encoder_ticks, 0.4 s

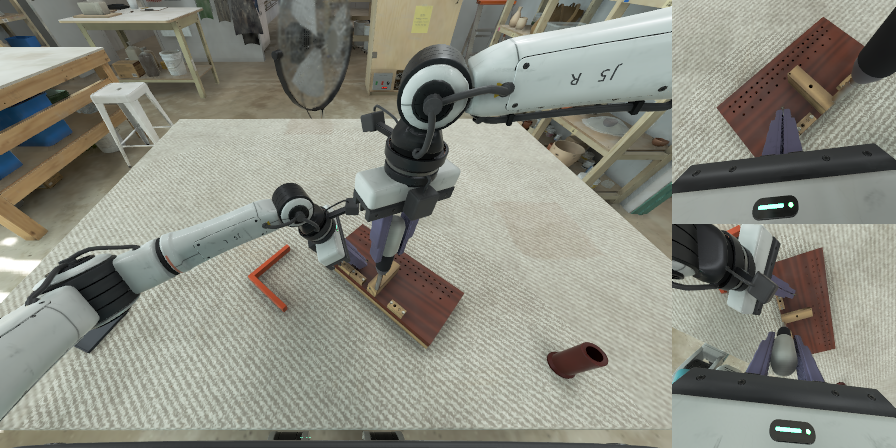R joints 117 28 -110 110 -69 76 53, 397 -91 211, 0 1 -100, 37 -93 -1, 34. L joints 56 21 -70 91 -112 65 -19, 476 -60 49, 10 -52 -85, -98 -18 0, 2. Torso joints 345. Base. Head 0 48. Camera 149 0 552, 67 0 -74, 0 -100 0
3379,2369,800,3300,1261,2918,2656,34,2683,2285,1248,3084,771,2787,1837,2,345,0,0,2048,2048,2594

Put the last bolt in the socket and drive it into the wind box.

3404,2387,833,3293,1297,2943,2640,0,2699,2307,1265,3126,794,2811,1849,0,346,0,0,2048,2048,2594
